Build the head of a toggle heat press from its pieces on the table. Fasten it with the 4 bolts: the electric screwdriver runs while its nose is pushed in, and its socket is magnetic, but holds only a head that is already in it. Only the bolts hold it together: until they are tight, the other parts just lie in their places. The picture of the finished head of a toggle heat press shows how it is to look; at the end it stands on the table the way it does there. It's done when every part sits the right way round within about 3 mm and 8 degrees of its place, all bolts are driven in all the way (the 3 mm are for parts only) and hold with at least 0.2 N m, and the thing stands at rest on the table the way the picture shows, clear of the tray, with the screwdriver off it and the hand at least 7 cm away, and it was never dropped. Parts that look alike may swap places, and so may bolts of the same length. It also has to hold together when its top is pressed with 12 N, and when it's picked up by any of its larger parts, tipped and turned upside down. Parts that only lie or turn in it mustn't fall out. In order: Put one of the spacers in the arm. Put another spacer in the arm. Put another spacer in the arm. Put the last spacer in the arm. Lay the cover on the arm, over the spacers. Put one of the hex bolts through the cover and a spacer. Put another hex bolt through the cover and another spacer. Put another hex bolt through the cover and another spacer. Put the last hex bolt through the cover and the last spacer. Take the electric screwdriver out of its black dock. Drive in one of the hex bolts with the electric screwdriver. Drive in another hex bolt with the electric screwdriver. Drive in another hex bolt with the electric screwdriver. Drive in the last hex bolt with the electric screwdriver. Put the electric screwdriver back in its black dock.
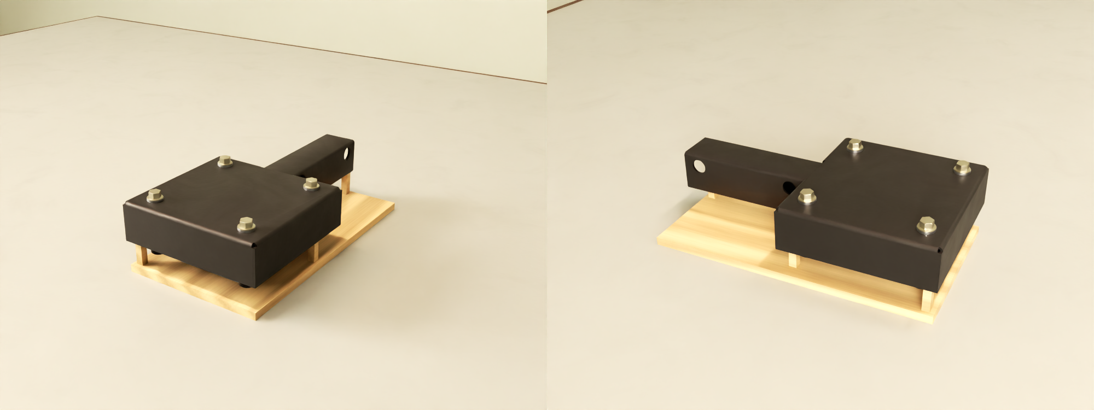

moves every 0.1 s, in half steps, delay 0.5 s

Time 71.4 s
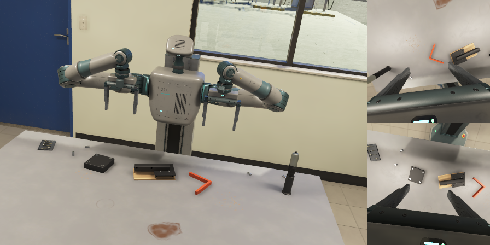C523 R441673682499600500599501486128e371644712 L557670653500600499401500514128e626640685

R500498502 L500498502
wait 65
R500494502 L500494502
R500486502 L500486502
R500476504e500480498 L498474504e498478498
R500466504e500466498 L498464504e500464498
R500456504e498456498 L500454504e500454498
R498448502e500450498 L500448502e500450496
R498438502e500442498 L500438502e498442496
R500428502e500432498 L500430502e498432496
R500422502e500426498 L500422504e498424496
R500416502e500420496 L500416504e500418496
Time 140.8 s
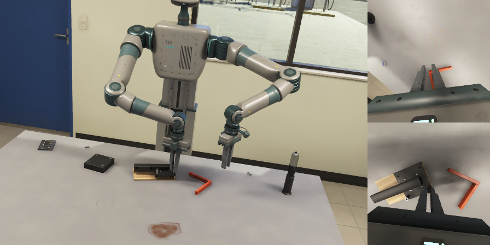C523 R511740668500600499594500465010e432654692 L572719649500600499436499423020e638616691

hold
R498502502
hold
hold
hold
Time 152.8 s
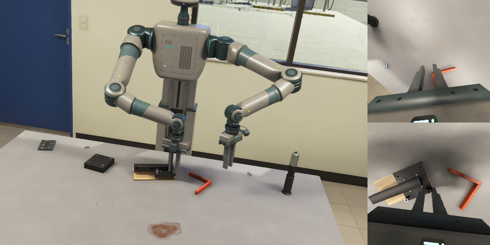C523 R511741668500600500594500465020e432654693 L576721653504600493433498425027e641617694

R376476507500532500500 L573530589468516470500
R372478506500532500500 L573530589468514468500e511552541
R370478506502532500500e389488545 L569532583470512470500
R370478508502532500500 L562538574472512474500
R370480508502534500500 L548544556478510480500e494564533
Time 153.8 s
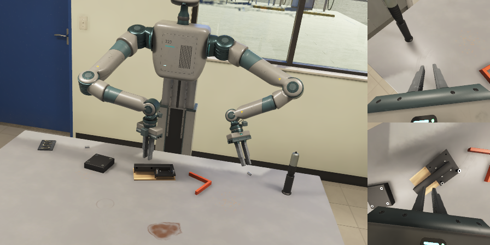C523 R475726669500600499578500437020e397646701 L607736689534577446417497444027e653635717

R380480505500530502500
R392482506500528502500
R416486506500522500500
R442490504500514500500
R468494502500508500500
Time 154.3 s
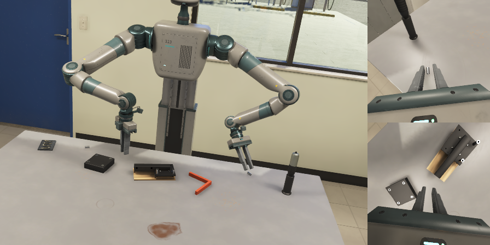C523 R449722670500600499561499421020e375640715 L612744694538571440416499446027e652644722

hold
hold
hold
hold
hold
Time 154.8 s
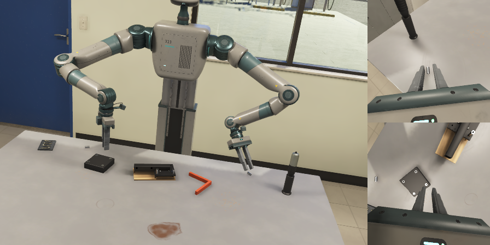C523 R426719670500600500544500410020e362635727 L612745695538571440416500446027e652644722

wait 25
L502502502500504500500
L504506504500506500500e507502512
L506514506498508498500
L506522506498508498500e504510520
L504522504
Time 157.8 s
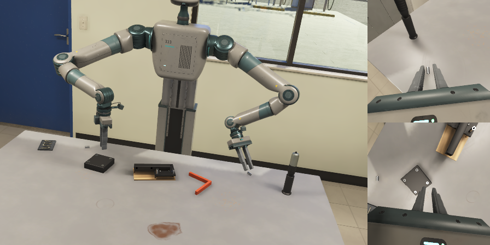C523 R423718670500600500542500409020e362634728 L612745694538571440416500446027e652644722

L502520502
L500514500
hold
hold
L500498502500500500472
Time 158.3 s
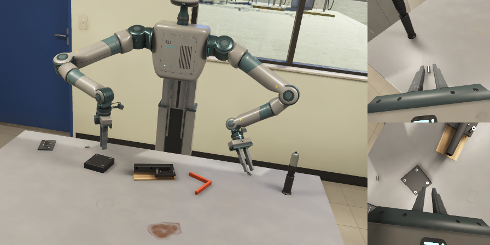C523 R423718670500600500542500409020e362635728 L613748695535570438413500450027e653645725

hold
hold
hold
hold
hold
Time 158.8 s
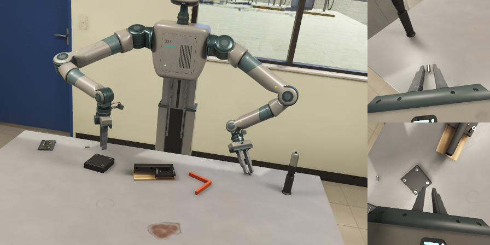C523 R423719670500600500542500409020e362634728 L613750695535570438413500451027e652646725

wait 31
L500494502
L498486502500500502500
L494472502502500504500
L482460501505500508500
L460452499509498515500
L431454495514496525500
L401466491521494537500e504470480
L377480489528494546500
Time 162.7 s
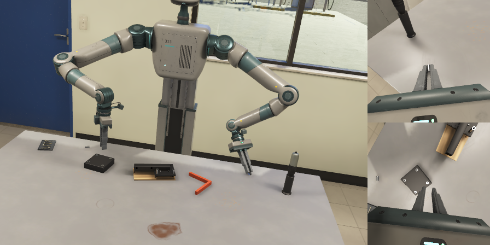C523 R423718670500600500542500409020e362634728 L613749695535570438413499451010e652646726

L365490488534492552500e489478459
L359492489536490553500
L355492489538488553500
L355490491542488551500e472488444
L355488491544488549500
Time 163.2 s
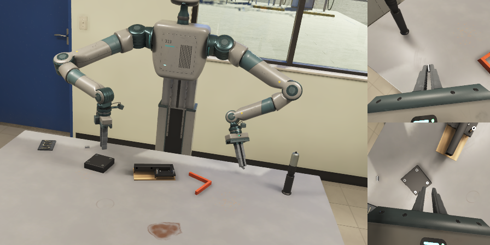C523 R423718670500600500542500409020e362634728 L600740694523581447415490448010e655639725

L355484491546488547500
L355484491546488545500e451498432
L355484491548488545500
L355482493549488542500
L357480493551488540500
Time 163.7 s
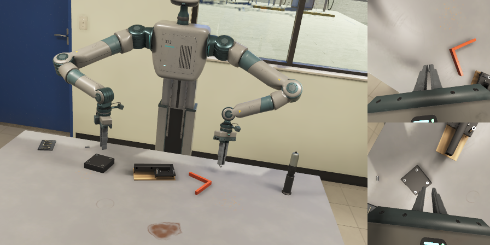C523 R423718670500600500542500409020e362634728 L569739691492596473427476436010e652637716

L359480491551488538500e423520434
L365482490551490534500
L381494489546492529500
L401510491538494523500
L434526497525494516500
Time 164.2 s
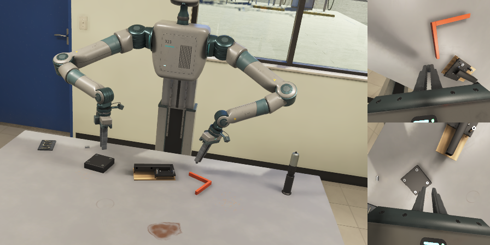C523 R423719670500600500542500409020e362634728 L538736690462592506440480422010e641637701

L462534501515496511500
L484528501
L496520502
hold
hold
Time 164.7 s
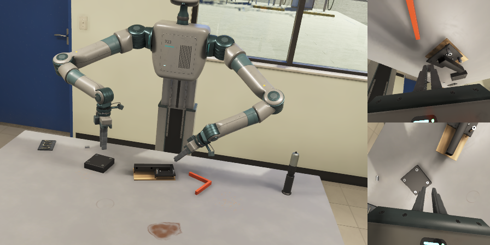C523 R423719670500600500542500409020e362634728 L512735687443575533448497415010e624644690

hold
hold
hold
hold
hold
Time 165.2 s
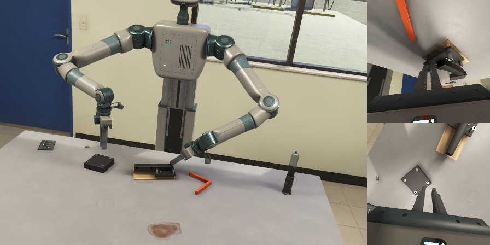C523 R423719670500600500542500409020e362634728 L509740687440572535449499414010e619651691

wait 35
L500500500
L498502500
L498504500
L500504502
L500504502
hold
L500502502
L502502502
hold
hold
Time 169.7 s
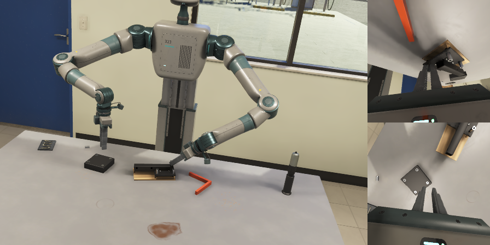C523 R423719670500600500542500409020e362634728 L508741687440572535449499414010e619652691

hold
hold
hold
hold
hold
